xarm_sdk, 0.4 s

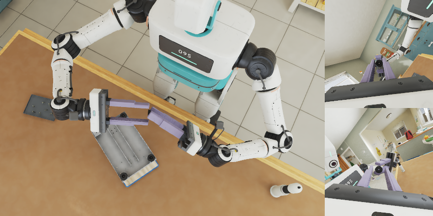R 404 -6 389, -42 91 0, 69 32 -66, 44. L 392 16 390, 2 -94 33, -59 -28 -76, 28. Base. Camera 624 176 1220, -30 -16 -94, -49 87 0
right.set_servo_cartesian([404.1, -5.5, 389.2, -90.3, -49.0, 25.3])
right.set_gripper_position(291)
left.set_servo_cartesian([392.1, 16.3, 389.7, -66.3, -34.4, 167.4])
left.set_gripper_position(183)
base.move(0.0, 0.0, 0.0)

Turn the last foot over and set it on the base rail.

right.set_servo_cartesian([416.9, -49.9, 392.3, -90.4, -49.0, 25.3])
left.set_servo_cartesian([390.6, 18.9, 389.2, -66.5, -34.6, 167.5])
left.set_gripper_position(166)
